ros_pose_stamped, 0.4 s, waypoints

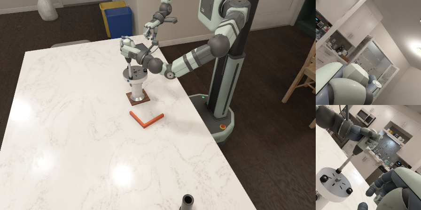R 482 71 1040, 31 34 -89, 80 41 44, 6, tips 15 26 90, 15 53 92, 5 36 62, -8 34 55. L 632 192 1131, 6 -98 19, -98 -10 -18, 0, tips 31 -53 87, 16 -31 65, 5 -27 62, -8 -23 59. Base. Camera 745 1123 1613, -20 -68 -70, -96 29 -1
right_pose: {position: {x: 0.4815, y: 0.0715, z: 1.0404}, orientation: {x: 0.489, y: 0.839, z: 0.232, w: 0.047}}
right_gripper: {position: 0.0060}
right_thumb: {thumb_x: 0.0147, thumb_y: 0.0259, thumb_z: 0.0903}
right_index: {index_x: 0.0147, index_y: 0.0528, index_z: 0.0915}
right_middle: {middle_x: 0.0054, middle_y: 0.0361, middle_z: 0.0619}
right_ring: {ring_x: -0.0082, ring_y: 0.0337, ring_z: 0.0552}
left_pose: {position: {x: 0.6315, y: 0.1917, z: 1.1308}, orientation: {x: 0.423, y: -0.478, z: 0.607, w: 0.473}}
left_gripper: {position: 0.0000}
left_thumb: {thumb_x: 0.0313, thumb_y: -0.0527, thumb_z: 0.0866}
left_index: {index_x: 0.0163, index_y: -0.0309, index_z: 0.0653}
left_middle: {middle_x: 0.0047, middle_y: -0.0268, middle_z: 0.0621}
left_ring: {ring_x: -0.0077, ring_y: -0.0234, ring_z: 0.0588}
base: {forward: 0.0000, left: 0.0000, turn_left: 0.000}

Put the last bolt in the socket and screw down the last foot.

right_pose: {position: {x: 0.4820, y: 0.0716, z: 1.0400}, orientation: {x: 0.490, y: 0.839, z: 0.232, w: 0.047}}
right_gripper: {position: 0.0056}
right_thumb: {thumb_x: 0.0148, thumb_y: 0.0259, thumb_z: 0.0903}
right_index: {index_x: 0.0148, index_y: 0.0522, index_z: 0.0914}
right_middle: {middle_x: 0.0053, middle_y: 0.0366, middle_z: 0.0620}
right_ring: {ring_x: -0.0082, ring_y: 0.0334, ring_z: 0.0553}
left_pose: {position: {x: 0.6319, y: 0.1922, z: 1.1201}, orientation: {x: 0.424, y: -0.478, z: 0.607, w: 0.474}}
left_thumb: {thumb_x: 0.0282, thumb_y: -0.0631, thumb_z: 0.0807}
left_index: {index_x: 0.0163, index_y: -0.0360, index_z: 0.0422}
left_middle: {middle_x: 0.0049, middle_y: -0.0388, middle_z: 0.0450}
left_ring: {ring_x: -0.0091, ring_y: -0.0345, ring_z: 0.0409}
